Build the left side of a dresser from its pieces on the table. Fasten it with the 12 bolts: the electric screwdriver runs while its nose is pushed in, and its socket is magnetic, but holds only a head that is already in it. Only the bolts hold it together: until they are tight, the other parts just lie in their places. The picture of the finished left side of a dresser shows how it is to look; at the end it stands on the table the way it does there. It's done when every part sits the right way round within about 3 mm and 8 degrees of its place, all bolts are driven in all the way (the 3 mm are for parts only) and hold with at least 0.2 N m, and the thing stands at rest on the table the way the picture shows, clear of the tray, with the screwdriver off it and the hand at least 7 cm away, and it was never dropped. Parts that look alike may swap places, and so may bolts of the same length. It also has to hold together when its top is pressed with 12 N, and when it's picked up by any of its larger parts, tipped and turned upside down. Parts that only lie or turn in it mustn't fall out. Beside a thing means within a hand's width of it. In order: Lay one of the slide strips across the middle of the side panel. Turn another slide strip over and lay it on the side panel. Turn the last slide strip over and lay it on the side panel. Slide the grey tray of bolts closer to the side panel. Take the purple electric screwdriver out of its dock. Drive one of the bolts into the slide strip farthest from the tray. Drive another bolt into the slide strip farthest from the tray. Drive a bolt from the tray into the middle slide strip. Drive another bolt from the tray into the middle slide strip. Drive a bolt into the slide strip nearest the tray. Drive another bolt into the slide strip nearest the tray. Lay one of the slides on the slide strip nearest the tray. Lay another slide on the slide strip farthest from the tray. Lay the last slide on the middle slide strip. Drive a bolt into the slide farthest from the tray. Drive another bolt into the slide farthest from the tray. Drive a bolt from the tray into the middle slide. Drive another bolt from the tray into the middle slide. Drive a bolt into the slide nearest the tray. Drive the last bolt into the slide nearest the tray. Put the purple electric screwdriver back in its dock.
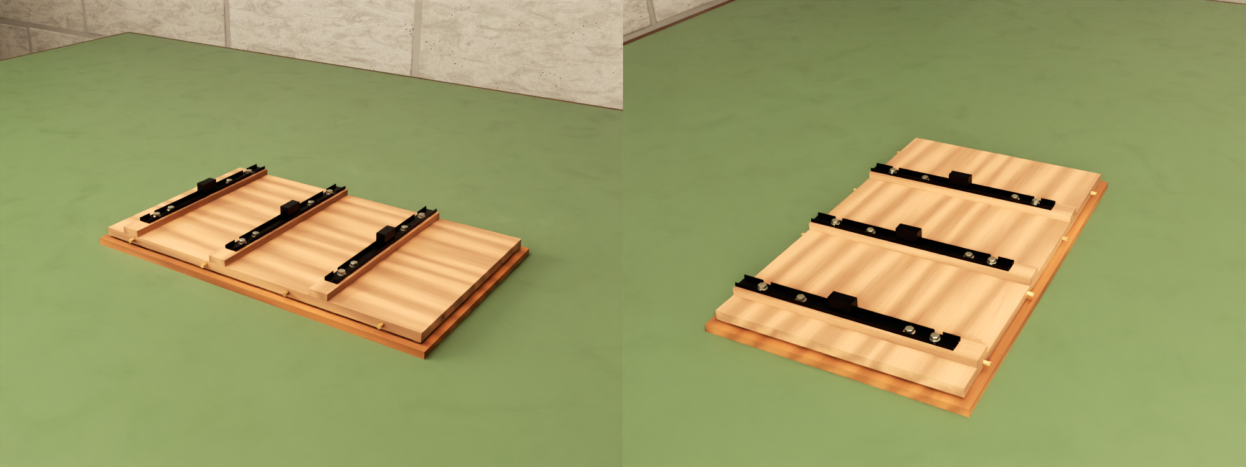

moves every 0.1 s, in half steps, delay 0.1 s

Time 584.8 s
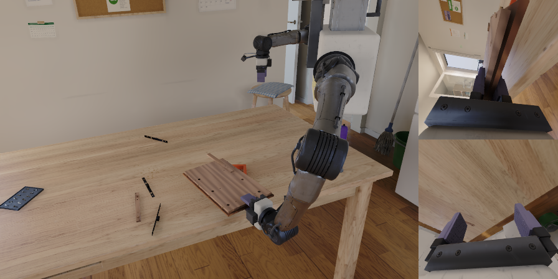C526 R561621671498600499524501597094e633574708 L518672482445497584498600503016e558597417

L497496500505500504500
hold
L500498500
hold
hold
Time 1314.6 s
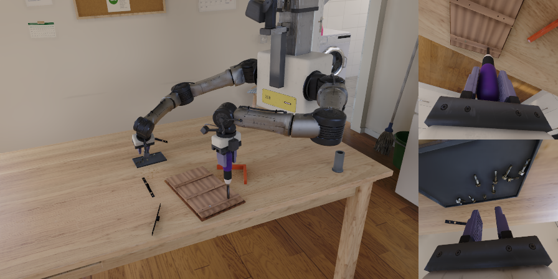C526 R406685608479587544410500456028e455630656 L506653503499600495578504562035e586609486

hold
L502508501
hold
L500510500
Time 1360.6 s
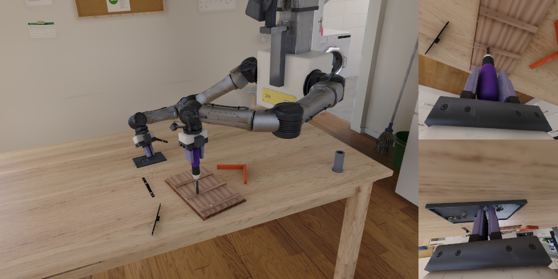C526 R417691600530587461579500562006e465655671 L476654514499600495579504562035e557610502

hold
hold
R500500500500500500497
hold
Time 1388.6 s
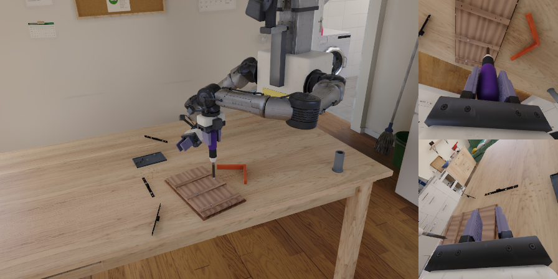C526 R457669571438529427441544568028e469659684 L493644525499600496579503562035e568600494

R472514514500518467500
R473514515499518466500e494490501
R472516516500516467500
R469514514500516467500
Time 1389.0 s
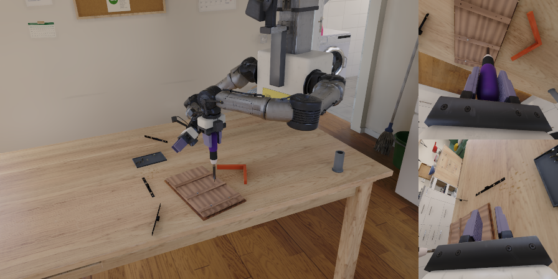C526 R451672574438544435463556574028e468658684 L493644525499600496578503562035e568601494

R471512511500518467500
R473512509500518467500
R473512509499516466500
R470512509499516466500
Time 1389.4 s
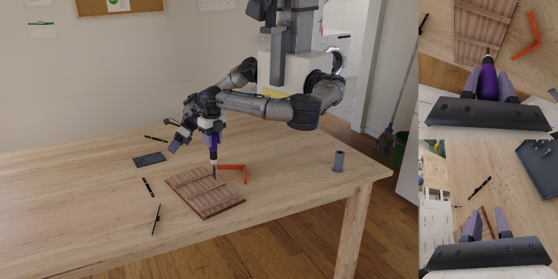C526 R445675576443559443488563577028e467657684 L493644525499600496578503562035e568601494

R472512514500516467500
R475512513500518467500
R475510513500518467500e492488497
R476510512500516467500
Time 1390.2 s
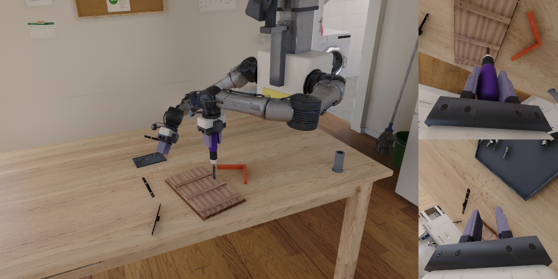C526 R434679581466582454538556574028e465654681 L493644525499600496578503562035e568601494

R476512512499518466500
R475512513500516467500
R473510515500516467500
R475510513500516467500
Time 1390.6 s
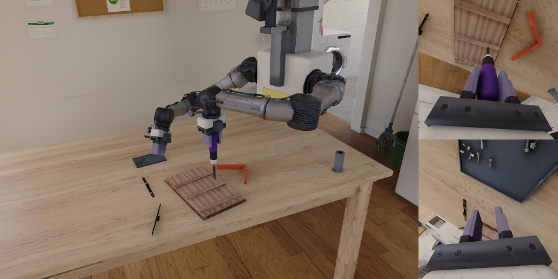C526 R428681583482589457559544567028e465653679 L493644525499600496578503562035e568601494

R476510512500518467500
R477510510500518467500
R475510509500516467500
R474510510500516467500
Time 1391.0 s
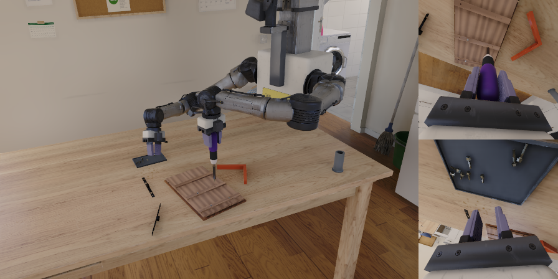C526 R423683586500591458577527558028e464653675 L493644525499600496578503562035e568601494

R474508510500516467500
R476508512500516467500
R477508510499516472500
R479506507500514477500
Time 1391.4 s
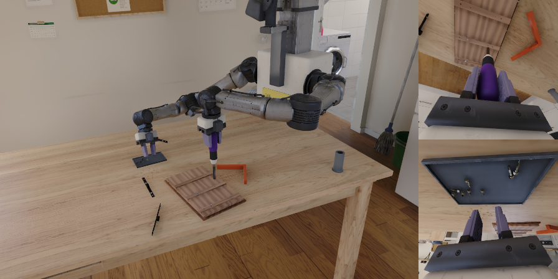C526 R417685588516589457587507548028e463652670 L493644525499600496578503562035e568601494

R486504505499508484500
R493502502500504490500
hold
hold
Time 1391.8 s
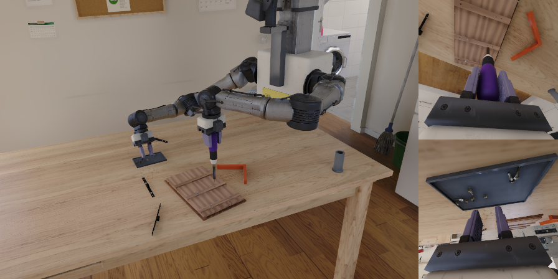C526 R415686588522587456589500545028e463651667 L493644525499600496578503562035e568601494

hold
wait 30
L501502498
L501504498
L500508500
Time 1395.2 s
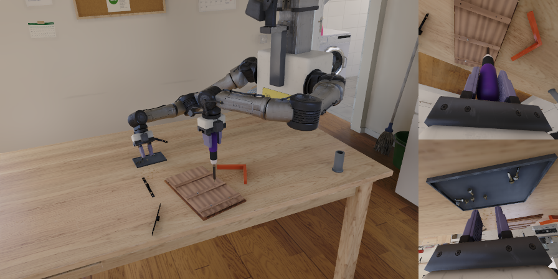C526 R415686589522587456589500545028e463651667 L493645525499600496578504562035e568601494

L500508500
L500508500
L500508500
L500508500
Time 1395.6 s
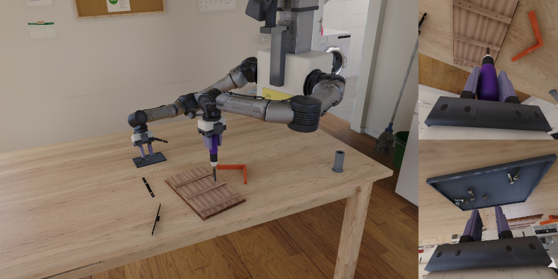C526 R415686589522587456589500545028e463651667 L493647525499600496578503562035e568602494

L500506500
L500506500
L501506498
L500506500
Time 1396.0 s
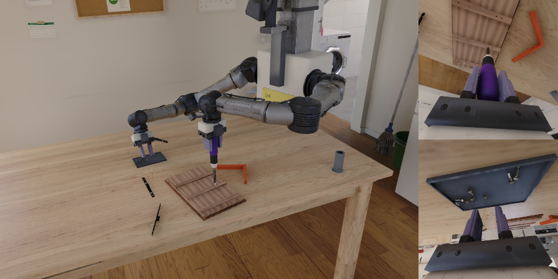C526 R415686589522587456589500545028e463651667 L494649525499600496578503562035e569603494

L500504500
L497506500e500496500
L498506499
L500506500
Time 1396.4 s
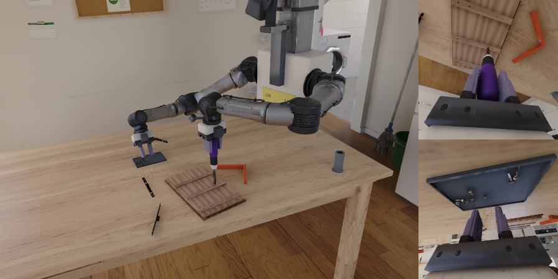C526 R415685589522587456589500545028e463650667 L493650525499600496579504562035e568603494

L500506500
L501502498
hold
hold
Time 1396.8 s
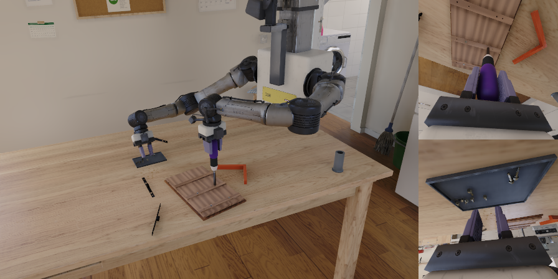C526 R415686589522587456589500545028e463650667 L493652525499600496578504562035e569604493

L500500500
hold
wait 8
L500504500
L500508500
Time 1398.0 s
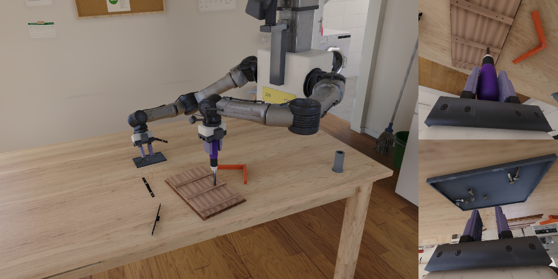C526 R415686588522587456589500545028e463650667 L493652525499600496578504562035e569604494

L500512500
L501512498
hold
hold
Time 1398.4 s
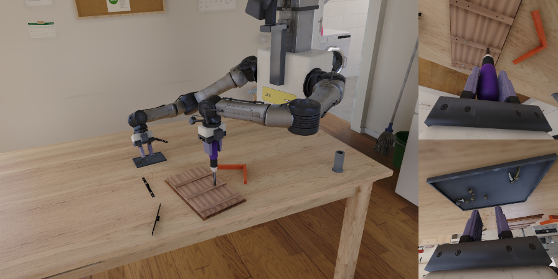C526 R415686588522587456589500545028e463650667 L493653525499600496579503562035e569605494

hold
hold
hold
L500508500
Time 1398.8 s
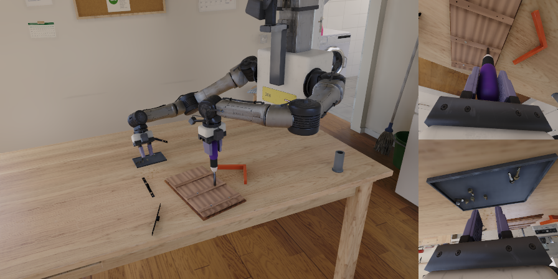C526 R415686588522587456589500545028e463650667 L493653525499600496579503562035e569605494

hold
hold
Le502546501
R500500500e500500500 L501510498
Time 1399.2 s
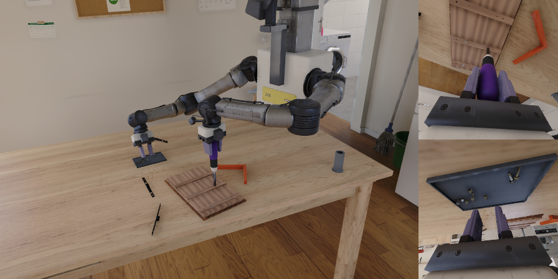C526 R415686588522587456589500545028e463651667 L493653525499600496579503562035e568608494

Le503522500
L501506498
L500510500
L502510501
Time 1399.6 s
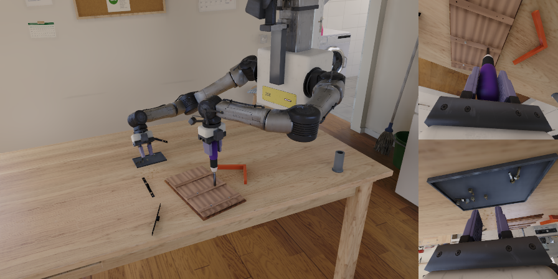C526 R415686588522587456589500545028e463650667 L493653525499600496578503562035e568610494

hold
L501510498
L501510498
hold
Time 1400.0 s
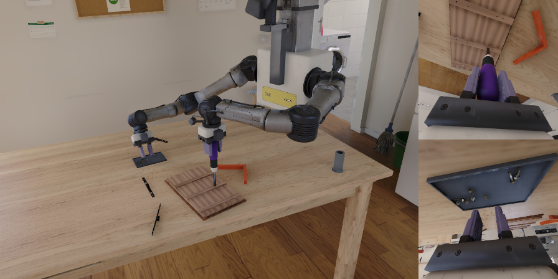C526 R415686588522587456589500545028e463650667 L493653525499600496579503562035e568610494

hold
L501512498
R500500500500500500480
R500502500
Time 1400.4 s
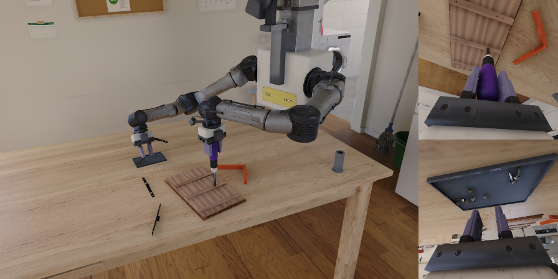C526 R415686588522587456589500545028e463650667 L493654525499600496579503562035e568610494

R502504501
R500508500
R498510499
R498512499
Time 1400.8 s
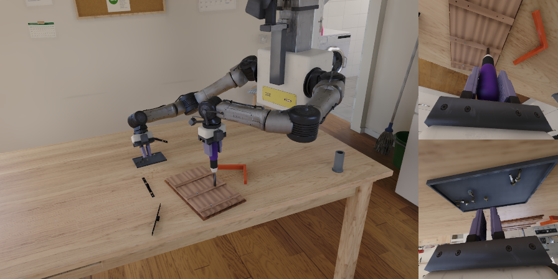C526 R415687588522587456589500545006e463650666 L493654525499600496579503562035e568610494

R500512500
R503512500
R503512500
R500512500
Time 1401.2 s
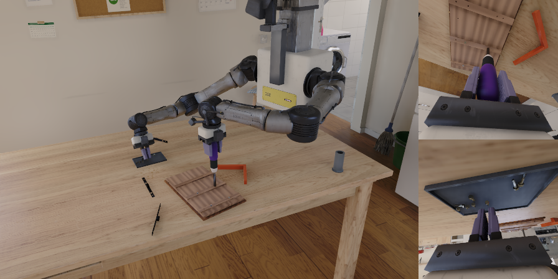C526 R415690588522587456589500545006e464651666 L493654525499600496579503562035e568610494

R500510500 L500510500
R502508501
R500510503
R502500501 L503510500
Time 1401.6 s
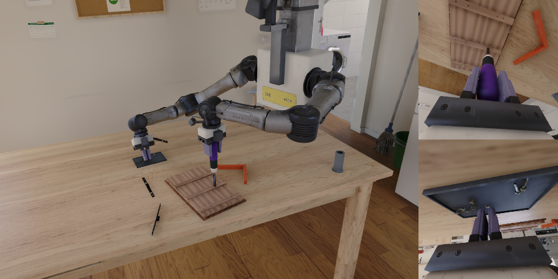C526 R414691588522587456589500545006e464651665 L493654525499600496579503562035e568610494

hold
hold
hold
hold
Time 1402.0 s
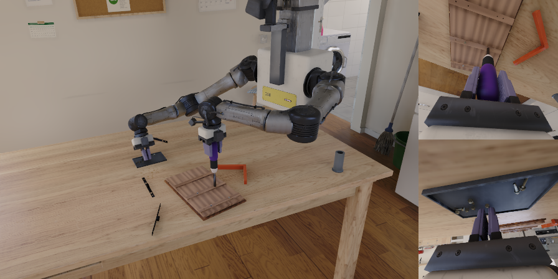C526 R415690588522587456589500545006e464651665 L493654525499600496578503562035e568611494

hold
hold
L500510500
R500502503
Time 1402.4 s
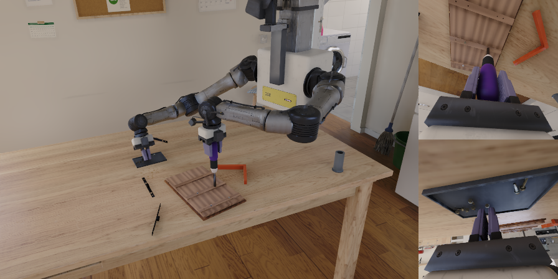C526 R415690588522587456589500545006e464651665 L493654525499600496578503562035e568611494

hold
R502506501 L501510498
R502510501
R502512501
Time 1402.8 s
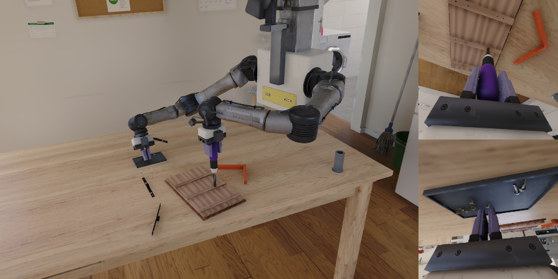C526 R414691588522587456589500545006e464651666 L493654525499600496579503562035e568611494

R502500501
hold
hold
hold
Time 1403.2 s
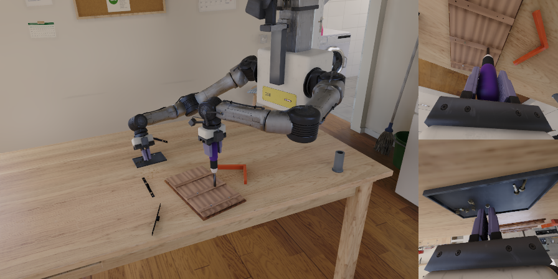C526 R415690588522587456589500545006e464651666 L493654525499600496579503562035e568611494

hold
hold
hold
R500502500500500500506
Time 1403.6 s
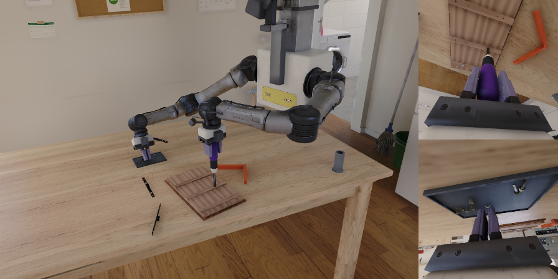C526 R415690588522587456589500545006e464651666 L493654525499600496579503562035e568611494

hold
hold
hold
R502498501
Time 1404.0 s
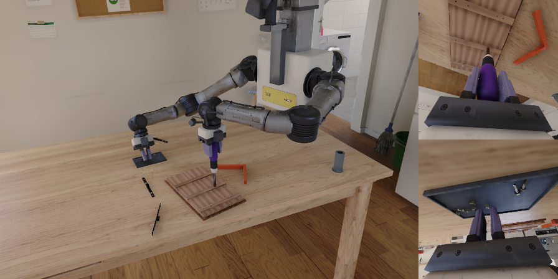C526 R415691588522587456589500545012e464651665 L493654525499600496579503562035e568611494

R502496501
R502492501500500500516 L500512500
R501486498
R501478498
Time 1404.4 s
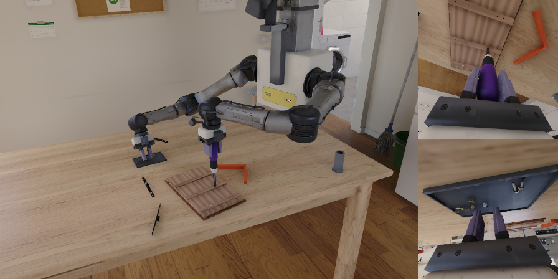C526 R415689588522587456589500545028e464651666 L493654525499600496579503562035e568611494

R501474498
R503476500 L503510500
R503482500
R502490501
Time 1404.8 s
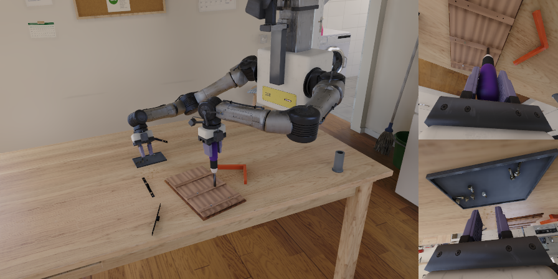C526 R415684588522587456589500545028e463650667 L493654525499600496579503562035e568611494

hold
hold
hold
hold
hold
R500500500
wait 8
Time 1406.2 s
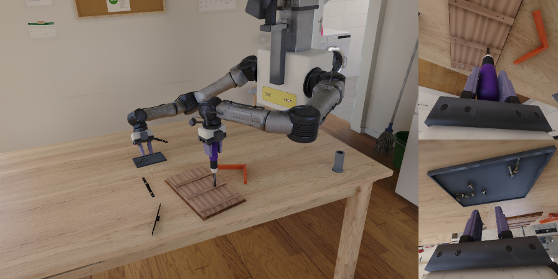C526 R415683588522587456589500545028e463649666 L493654525499600496579503562035e568611494

hold
hold
hold
hold
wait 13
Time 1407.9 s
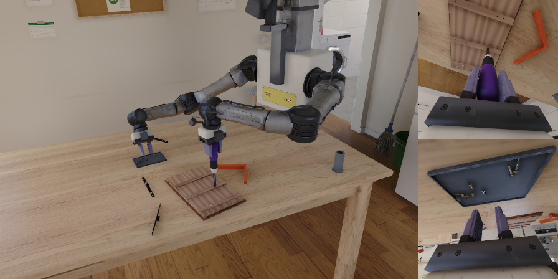C526 R415683588522587456589500545028e463649666 L493654525499600496579503562035e568611494

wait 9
L500512500
hold
hold
hold
hold
L503510500
hold
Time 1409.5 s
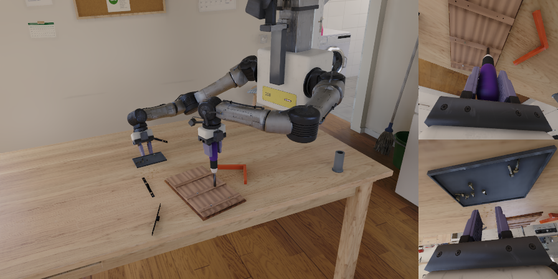C526 R415683588522587456589500545028e463649666 L493654525499600496579503562035e568611494

hold
hold
L500512500
hold
R502502501500498500500
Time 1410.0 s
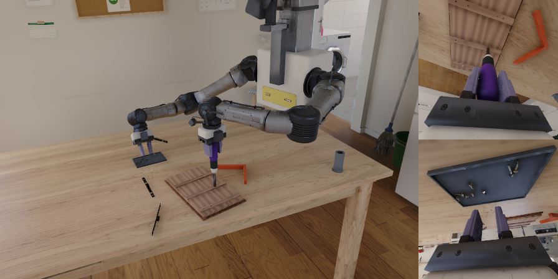C526 R415683588522587456589500545028e463649666 L493654525499600496579503562035e568611494

R500504503500494500500
R500508503498488499500
R499508504498484499500 L501510498
R501510506500484500500
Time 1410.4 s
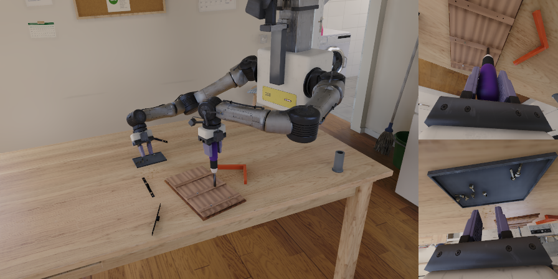C526 R415685588526587458586500552028e462649665 L493654525499600496579503562035e568611494

R502508504500484500500
R500506503500488500500
R499502502502494501500
hold
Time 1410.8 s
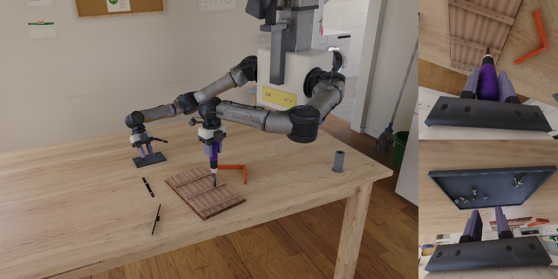C526 R415686589529587460581500559028e462648663 L493654525499600496579503562035e568611494

R502502501500498500500
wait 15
R500500500500500500480
R500502500
R500504500500502500500
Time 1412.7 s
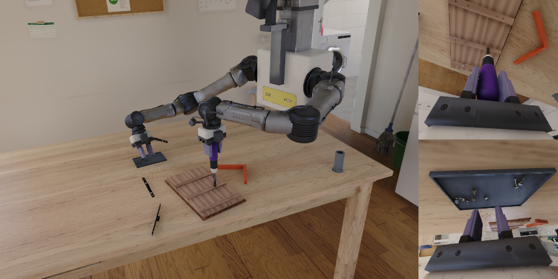C526 R415686589529587460580500559028e462648662 L493654525499600496579503562035e568611494

R500508500500504500500
R500510500500504500500
R500510500500504500500
R500510500
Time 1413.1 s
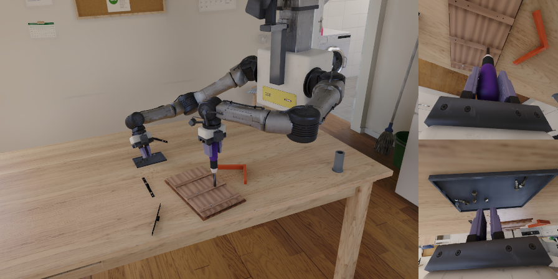C526 R415688589528587460582500557006e463649663 L493654525499600496579503562035e568611494

R500510500500502500500
R500510500
R500510500
R500510500
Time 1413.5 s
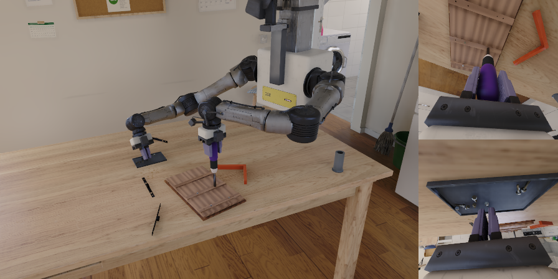C526 R415690589528587459583500556006e463650662 L493654525499600496579503562035e568611494

R500510500
R503510500
R502500501
hold
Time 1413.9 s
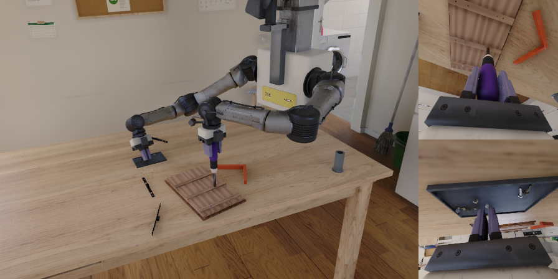C526 R414690589527587459583500556006e463650662 L493654525499600496579503562035e568611494

hold
hold
hold
hold
